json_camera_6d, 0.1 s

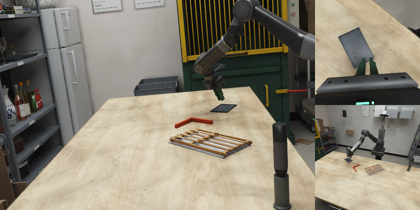R 336 -37 2020, 43 84 33, 58 3 -82, 11. Base. Camera 1312, -11 -97 -24
{"arm": {"position": [0.336, -0.037, 2.020], "rotation": [0.694, -0.546, 0.470, 0.575, 0.027, -0.818], "gripper": 0.011}, "base": [0.000, 0.000, 0.000]}

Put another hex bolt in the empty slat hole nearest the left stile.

{"arm": {"position": [0.348, -0.043, 2.037], "rotation": [0.788, -0.515, 0.337, 0.441, 0.089, -0.893], "gripper": 0.011}, "base": [0.000, 0.000, 0.000]}
